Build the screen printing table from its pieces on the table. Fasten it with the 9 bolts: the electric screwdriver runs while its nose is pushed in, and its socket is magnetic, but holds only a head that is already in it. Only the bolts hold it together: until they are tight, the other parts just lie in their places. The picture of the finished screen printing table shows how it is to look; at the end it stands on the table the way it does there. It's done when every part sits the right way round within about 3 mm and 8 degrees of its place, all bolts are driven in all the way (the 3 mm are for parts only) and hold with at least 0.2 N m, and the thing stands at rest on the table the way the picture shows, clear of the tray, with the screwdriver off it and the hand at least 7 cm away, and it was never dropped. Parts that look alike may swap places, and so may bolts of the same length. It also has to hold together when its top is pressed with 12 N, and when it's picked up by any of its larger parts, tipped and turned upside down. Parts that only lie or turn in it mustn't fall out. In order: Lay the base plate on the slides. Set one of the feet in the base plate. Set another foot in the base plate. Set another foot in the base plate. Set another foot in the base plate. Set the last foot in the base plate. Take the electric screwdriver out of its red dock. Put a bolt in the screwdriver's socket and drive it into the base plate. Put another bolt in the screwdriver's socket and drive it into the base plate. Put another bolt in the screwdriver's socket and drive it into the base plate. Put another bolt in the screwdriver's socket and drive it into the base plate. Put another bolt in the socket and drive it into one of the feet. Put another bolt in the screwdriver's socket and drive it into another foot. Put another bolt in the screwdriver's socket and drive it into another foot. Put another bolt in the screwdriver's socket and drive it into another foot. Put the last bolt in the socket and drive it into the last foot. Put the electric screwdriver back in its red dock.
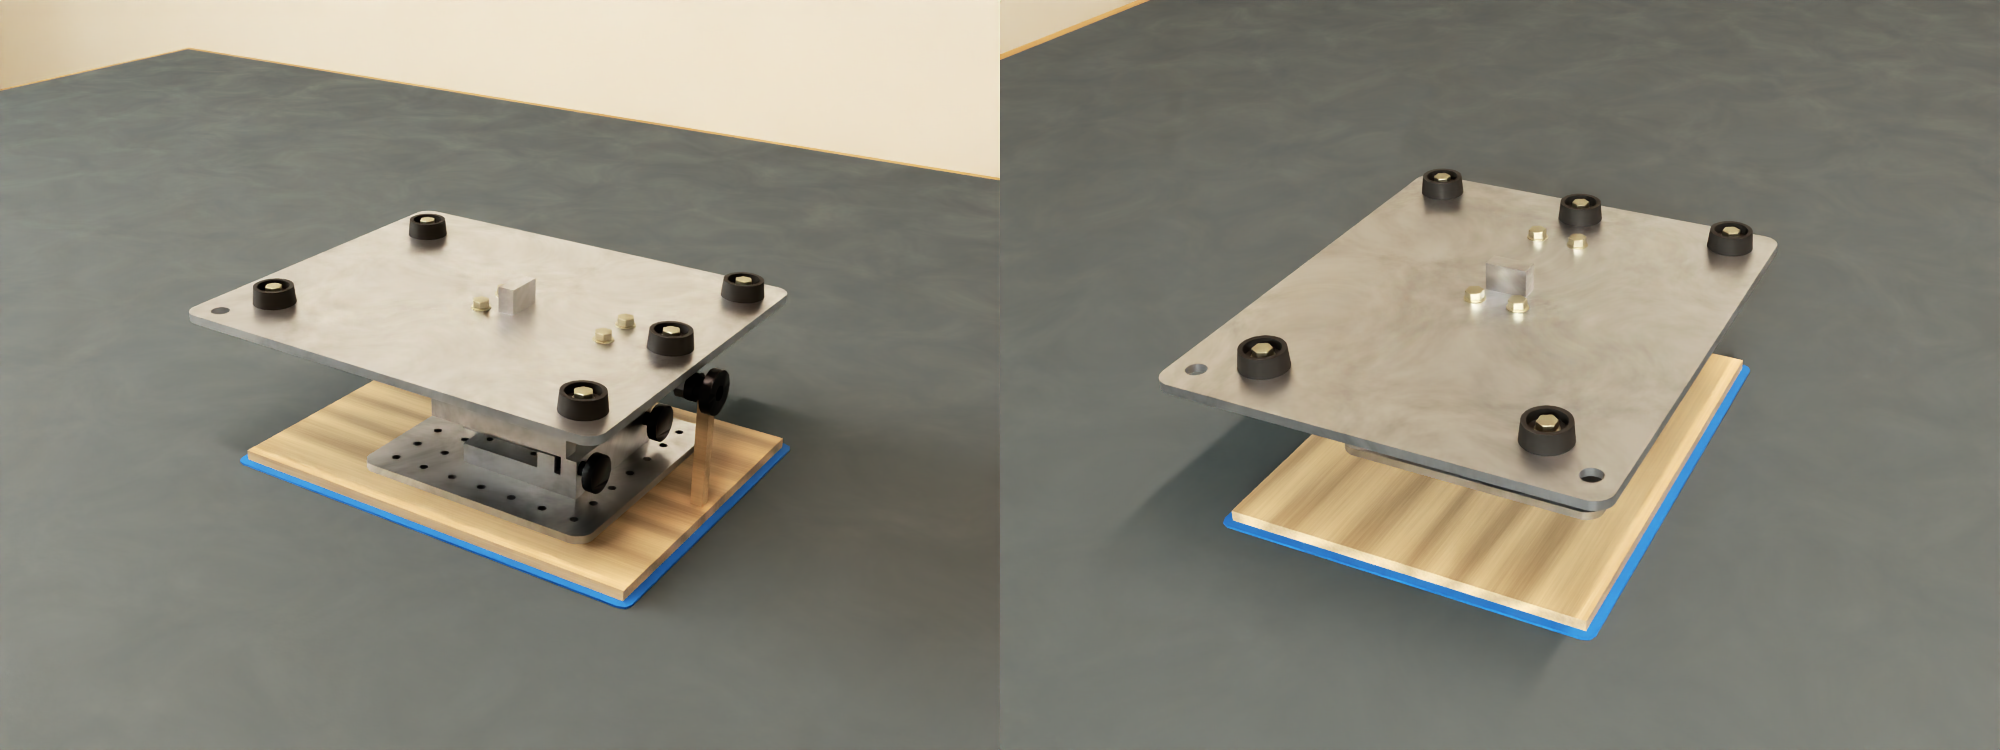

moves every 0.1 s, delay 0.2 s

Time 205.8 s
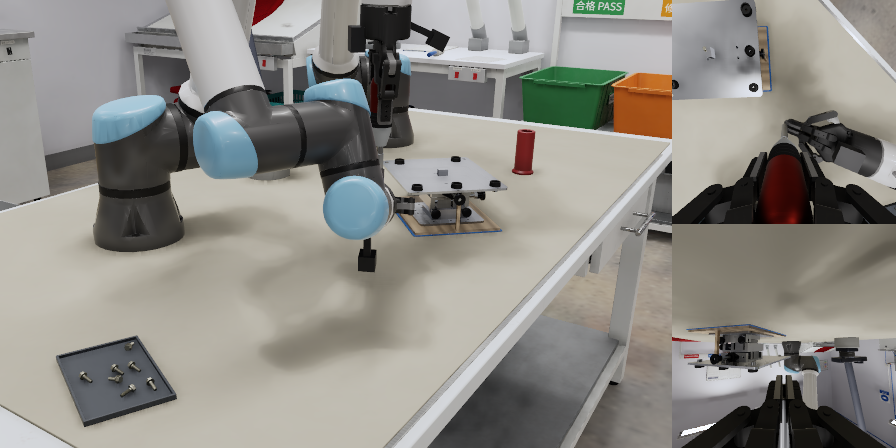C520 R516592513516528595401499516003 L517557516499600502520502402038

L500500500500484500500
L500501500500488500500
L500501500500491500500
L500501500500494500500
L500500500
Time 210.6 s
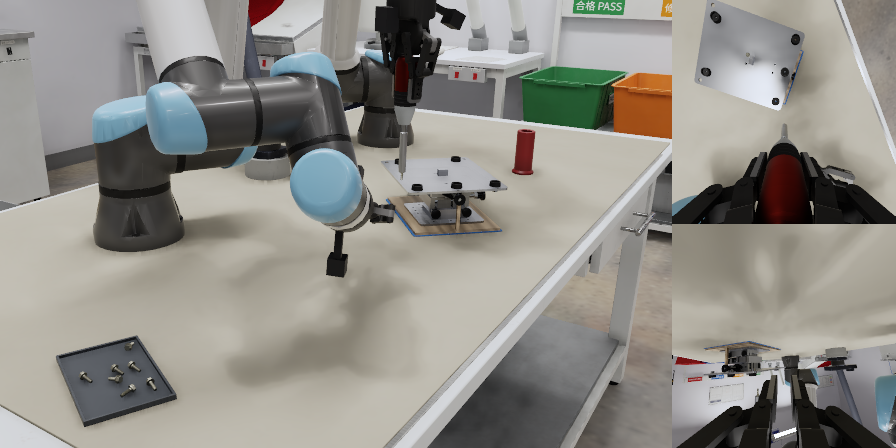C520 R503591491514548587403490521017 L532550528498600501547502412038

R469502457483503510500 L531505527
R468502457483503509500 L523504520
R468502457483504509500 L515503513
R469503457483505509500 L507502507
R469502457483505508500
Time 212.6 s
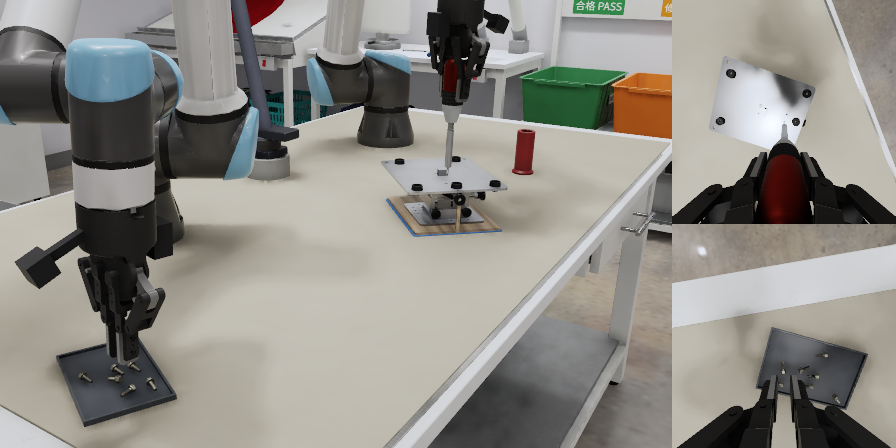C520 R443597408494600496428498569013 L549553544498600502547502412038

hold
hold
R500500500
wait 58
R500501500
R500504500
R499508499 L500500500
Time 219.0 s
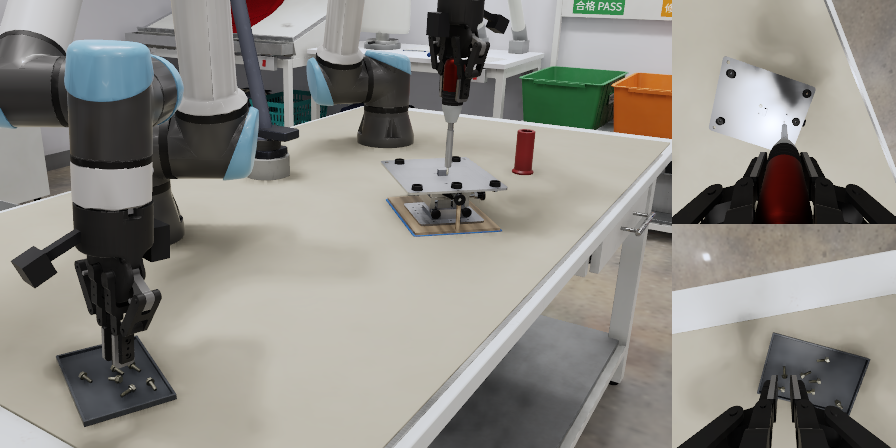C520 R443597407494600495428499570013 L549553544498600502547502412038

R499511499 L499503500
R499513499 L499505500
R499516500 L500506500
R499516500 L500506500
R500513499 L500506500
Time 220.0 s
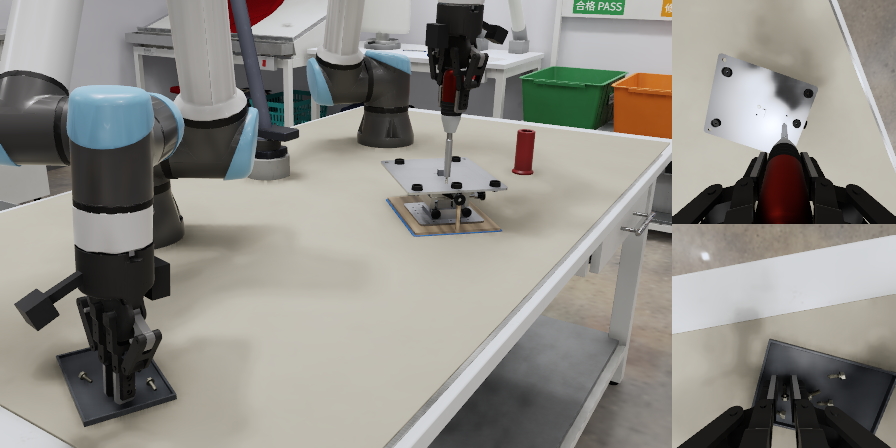C520 R442608407494600495428499570013 L549558543498600502547502412038

R500500500500500500487
hold
hold
hold
hold
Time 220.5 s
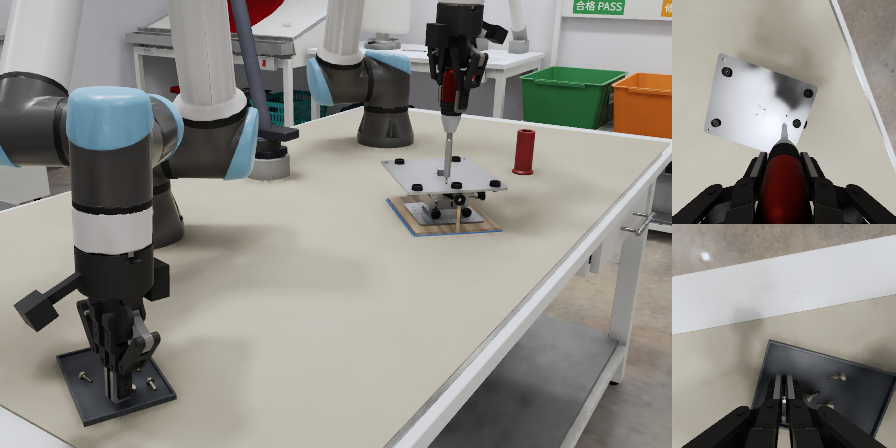C520 R442608407494600495428499570003 L549558543498600502547502412038

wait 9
L500500500
L500499500
hold
L500498500
hold
L500499501
hold
hold
hold
L500500500
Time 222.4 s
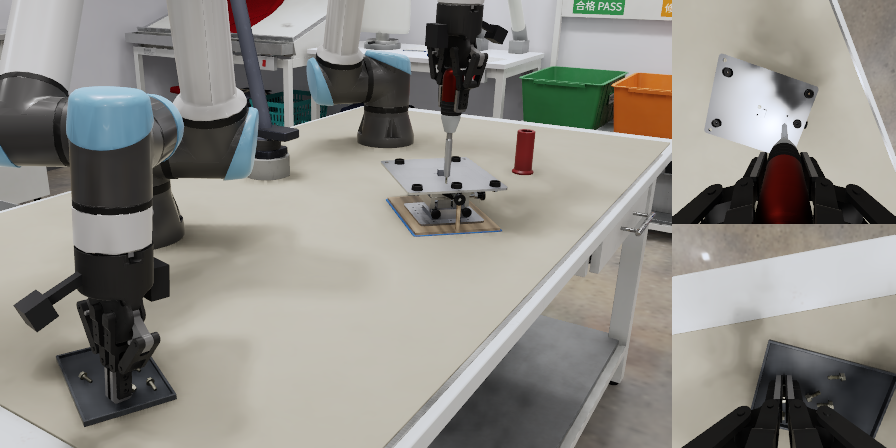C520 R442608407494600495428499570003 L549557544498600502547502412038

hold
L500500499
hold
hold
L500500500
hold
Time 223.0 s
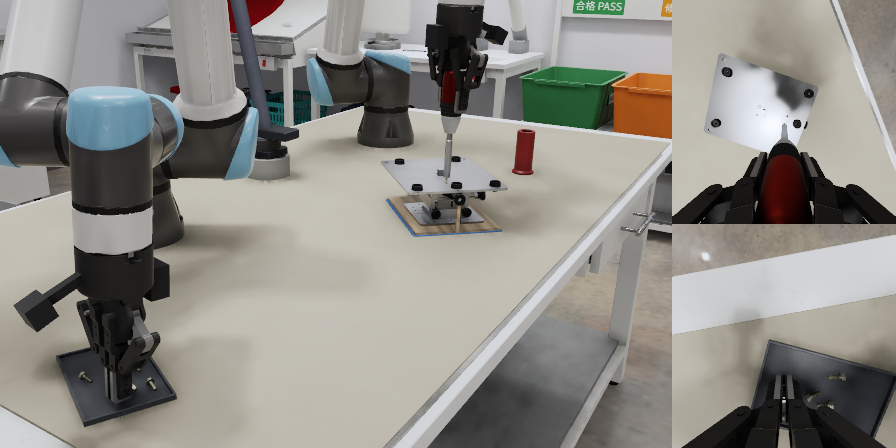C520 R442608407494600495428499570003 L549558544498600502547503412038

L500499500
hold
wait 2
R500499500
R500496500 L500500500
R500492501 L500501500
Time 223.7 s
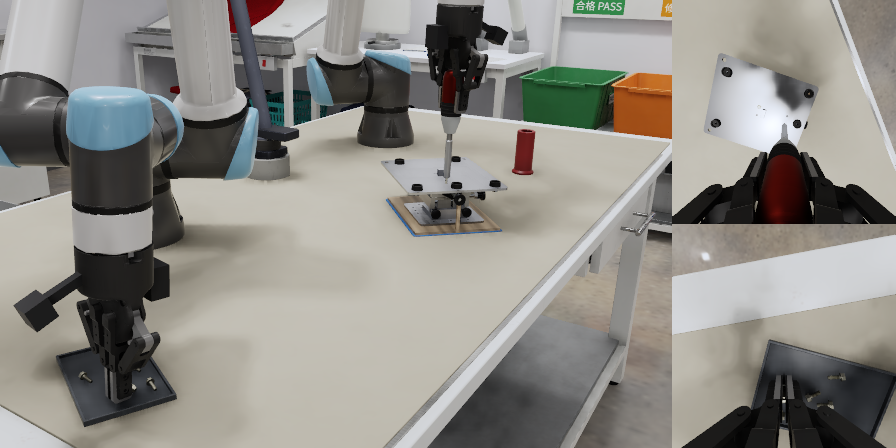C520 R442608407494600495428499570003 L549558544498600502547502412038

R501488502501500500500 L500503500
R504484506502499500500 L500504500
R510482513505498499500 L500504500
R515484521508497499500 L500503499
R521488530511495498500 L500504499
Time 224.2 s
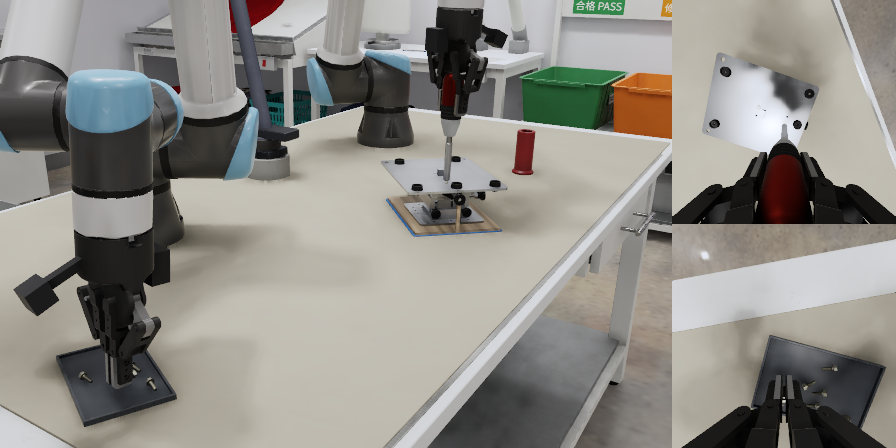C520 R443602409494600496427498569003 L549560544498600502547502412038

R525491537514494497500 L500504500
R527492542516494496500 L500504500
R529493545517494496500 L500504500
R530495546517493495500
R530496545517493494500
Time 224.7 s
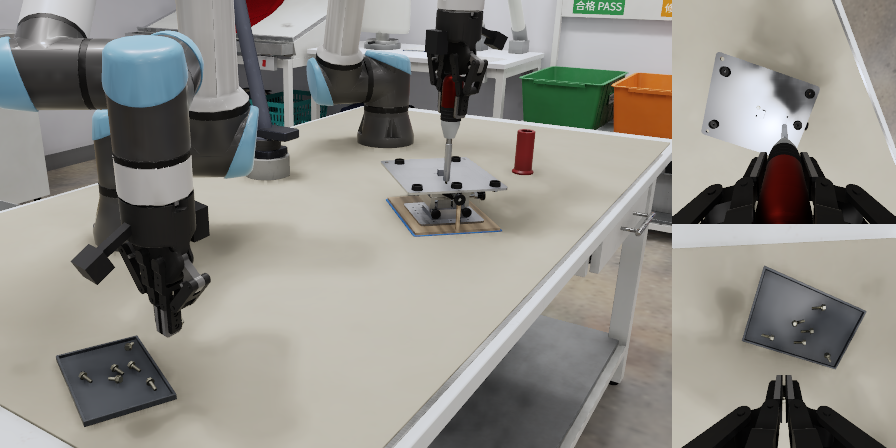C520 R456596427498598518421488560003 L549560544498600502547503412038

R530498544517494494500 L500504500
R531498544517494494500
R531498544517494493500
R531497545516495493500
R531497545516495492500 L500504500
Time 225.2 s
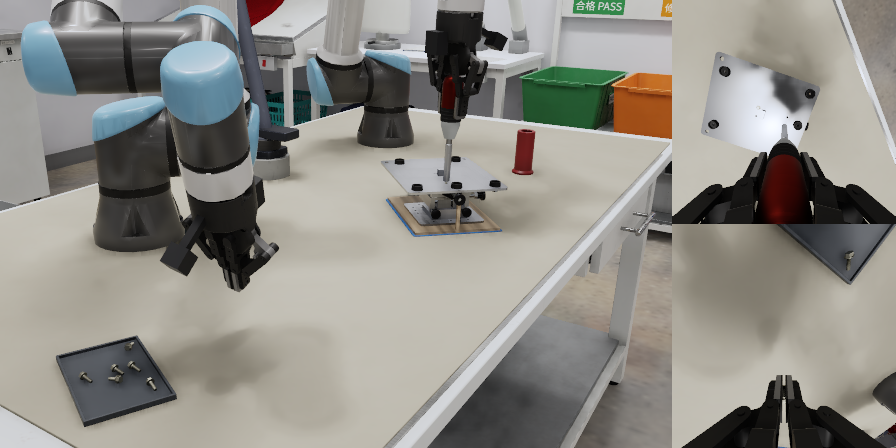C520 R472594451503589546413480545003 L549560544498600502547503412038

R530496544516495492500
R530497544517495492500 L500504500
R530499543517496491500
R530500543516496491500
R531501543516496491500
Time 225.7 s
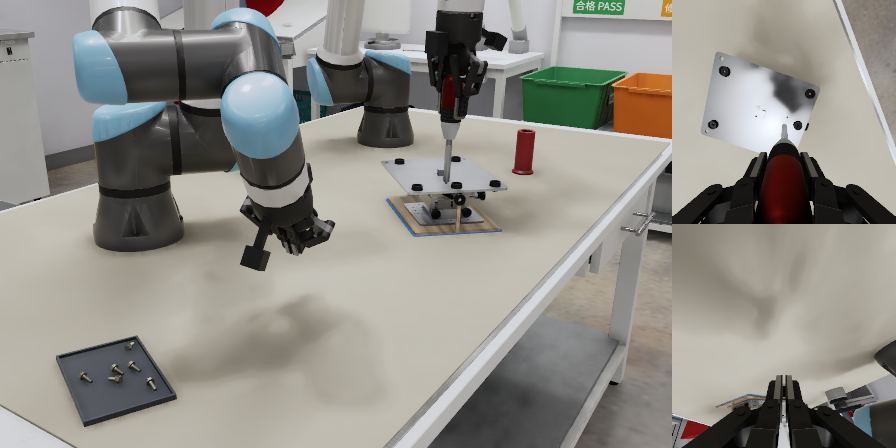C520 R488593474508572569406482530003 L549561544498600502547503412038

R532500543516497490500
R531500543516498490500 L500504500
R530500542515498490500
R528501539514498491500
R524501534513499492500
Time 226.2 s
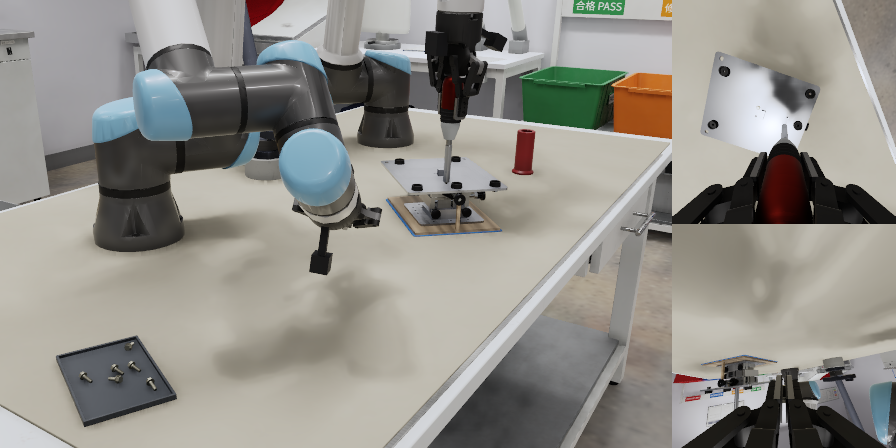C520 R505592498513548587402491519003 L549561544498600502547503412038

R519501527510500493500 L500504499
R513500517507500495500
R508500510504500497500
hold
R501501501
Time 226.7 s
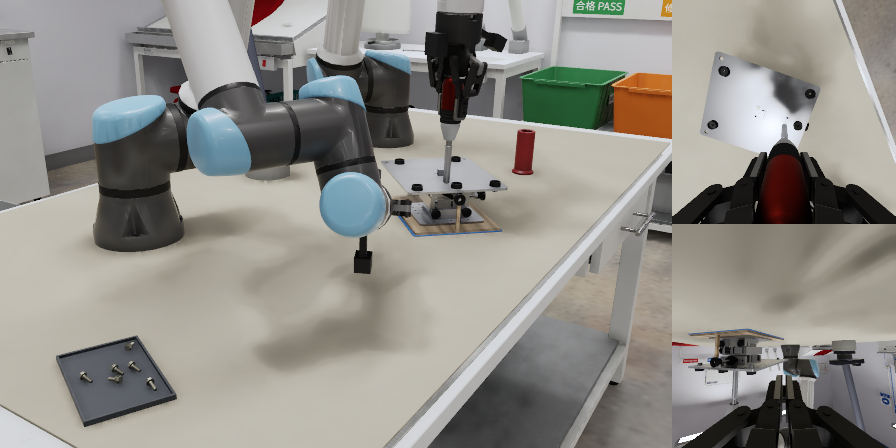C520 R515592512515530594401499516003 L549561544498600502547503412038

R500501500 L500504500
hold
hold
hold
hold
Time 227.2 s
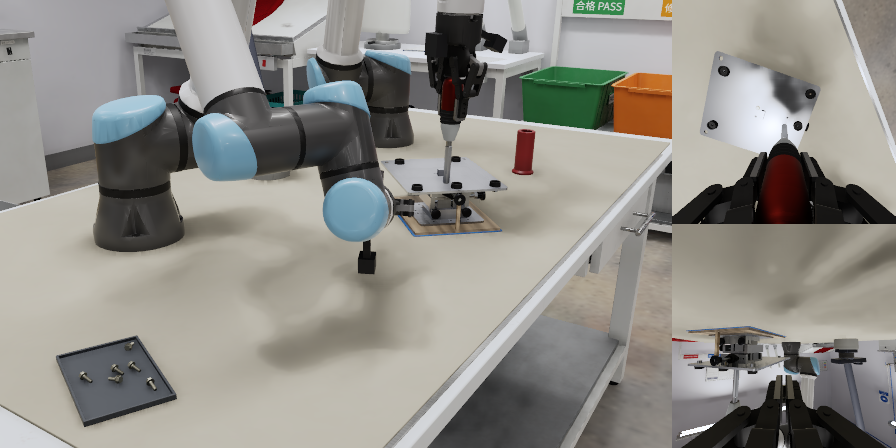C520 R516593513515529595401500516003 L549561544498600502547503412038

hold
hold
hold
hold
hold
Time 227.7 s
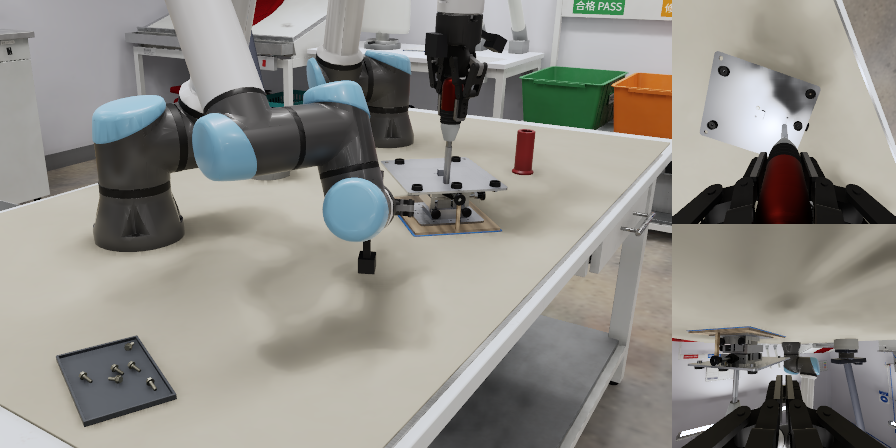C520 R516593513515529595401500516003 L549561544498600502547503412038

hold
L500503499
hold
hold
L500501500
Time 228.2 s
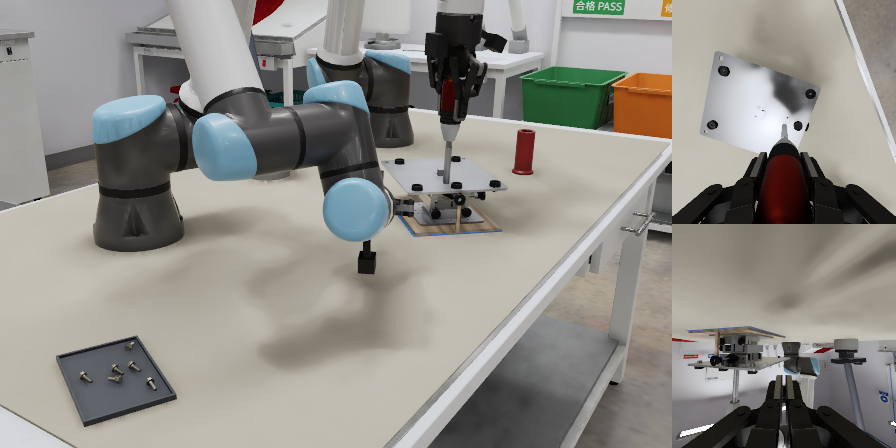C520 R516593513515529595401500516003 L549561544498600502547503412038

L500499500
L500494500
L500488499
L498481497
L494479494
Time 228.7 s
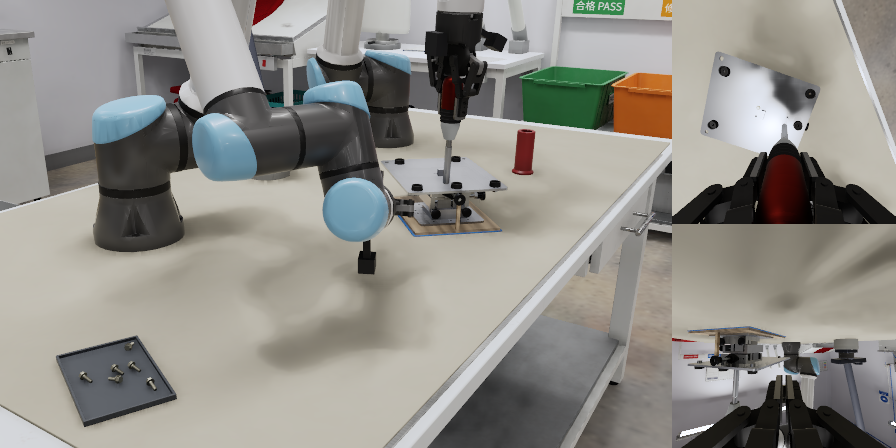C520 R516593513515529595401500516003 L549560544498600502547503412038

L487481489
L480484482
L472488476
L466492470
L462495467
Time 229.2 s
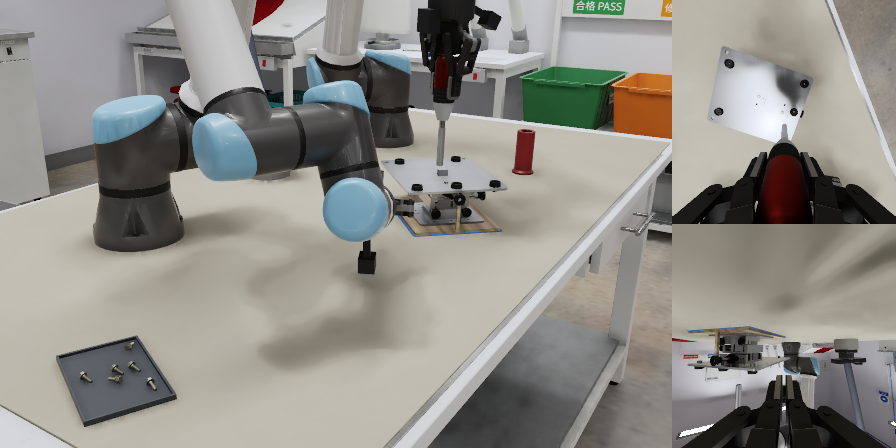C520 R516593513515529595401500516003 L542550537499600502547502412038

L461498465
L464501468
L470503474
L479503481499500500500
L487502488
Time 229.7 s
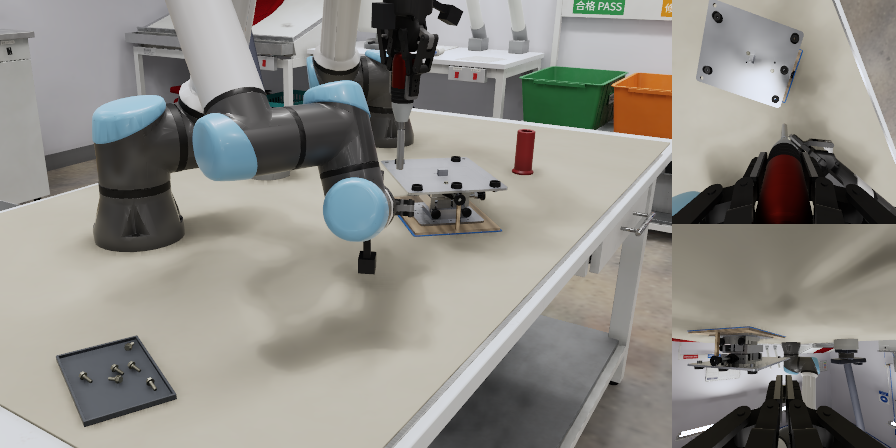C520 R516593513515529594401500516003 L523549520499600502547503412038

L493502494
hold
hold
hold
hold
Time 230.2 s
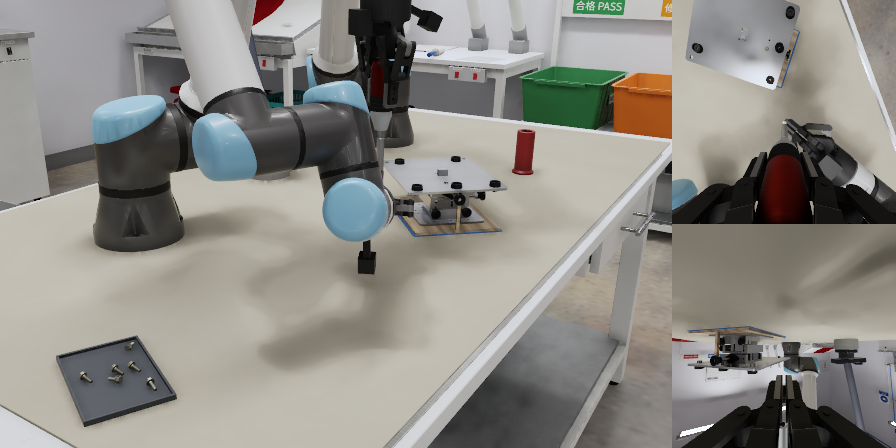C520 R516593513515529595401500516003 L517551516499600502547502412038

L500499500
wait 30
L500500499
L500502499
L500505499
L499507499
L499508499
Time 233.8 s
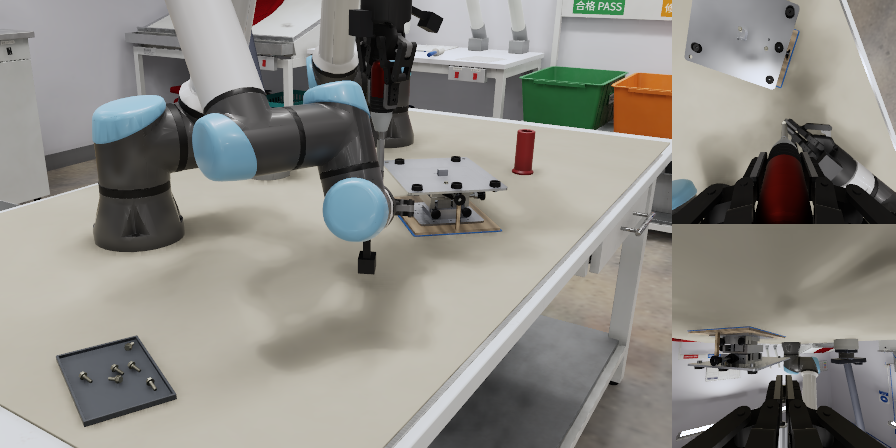C520 R516593513515529595401500516003 L517551515499600502547502412038

L499507500
L500506500
L500504500
L500503500
L499501500
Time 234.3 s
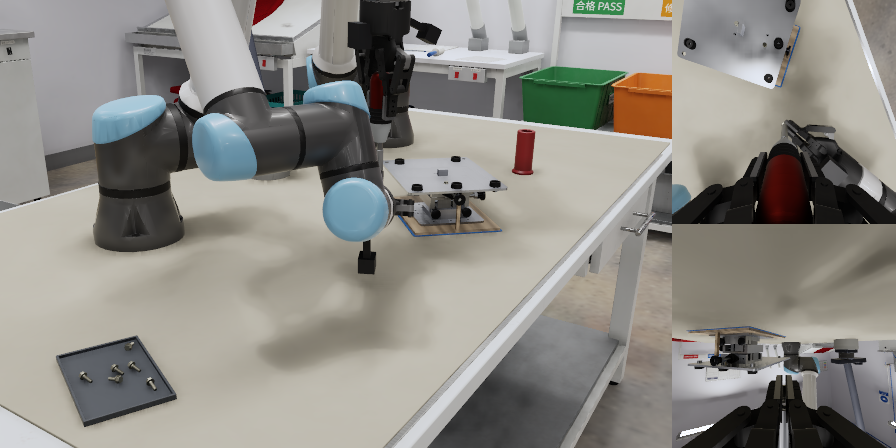C520 R516593513515529595401500516003 L517556515499600502547502412038

hold
hold
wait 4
L500500500500501500500
L500500500500503500500
R500499500 L500500500500507500500
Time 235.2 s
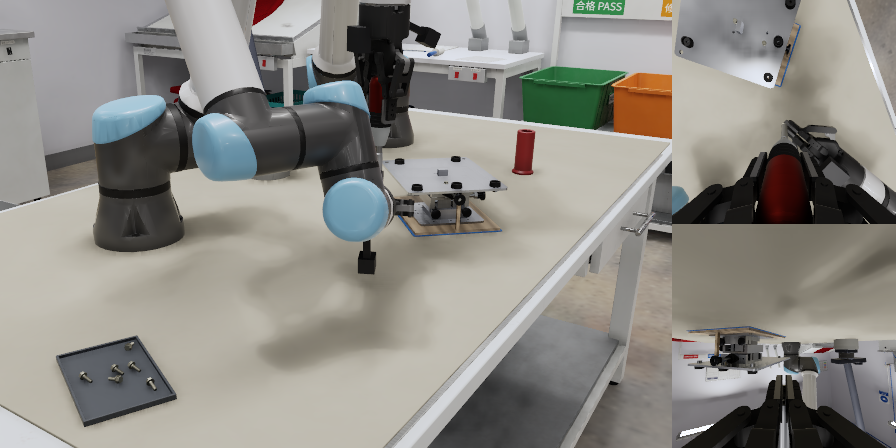C520 R516593513515529595401500516003 L517556515499600502547502412038

L500500500500511500500
L500501500500515500500
L500501500500517500500
L500500500500519500500
L500500500500520500500
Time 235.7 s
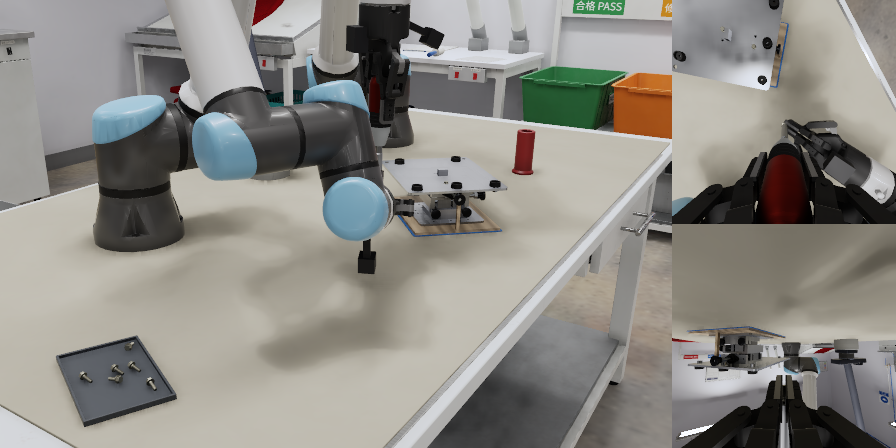C520 R516593513515529594401500516003 L517556515499600502529502404038

L500500499500520500500
L500500499500520500500
L500500499500520500500
L500500500500520500500
L500500500500520500500
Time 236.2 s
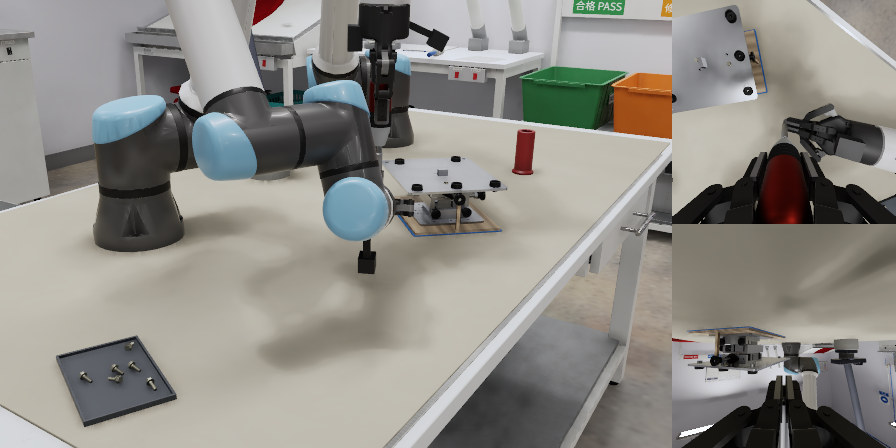C520 R516593513515529594401500516003 L517556515499600502492502400038

L500500500500520500500
L500500499500520500500
L500500499500521500500
L500500499500520500500
L500500500500519500500
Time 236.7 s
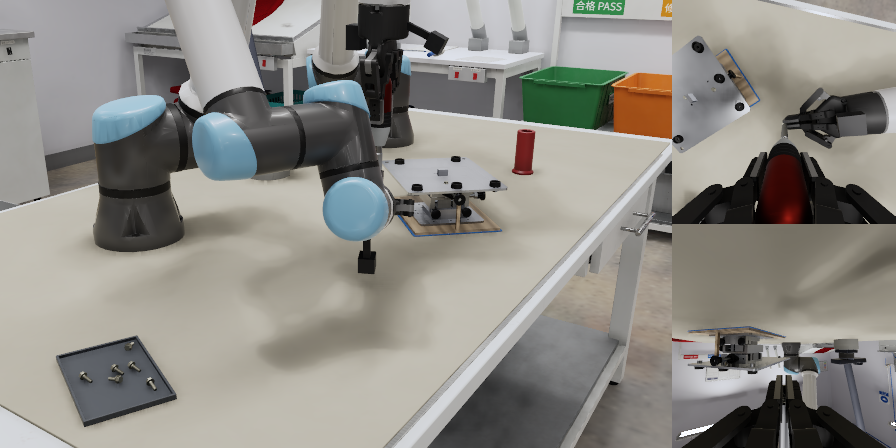C520 R516593513515529594401500516003 L517556515500600502455502411038

L500500500500517500500
L500500500500515500500
L500501500500511500500
L500500500500507500500
L500500500
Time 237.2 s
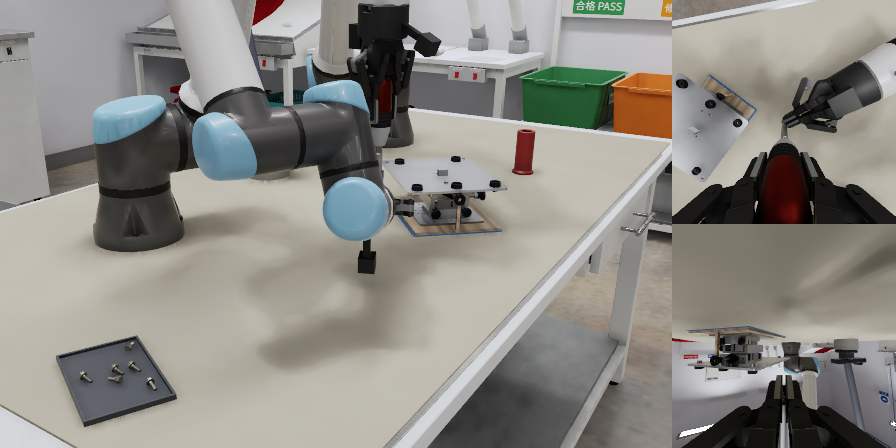C520 R516593513515529594401500516003 L517556515500600503429502430038

hold
hold
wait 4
R500500500501500500500
hold
hold
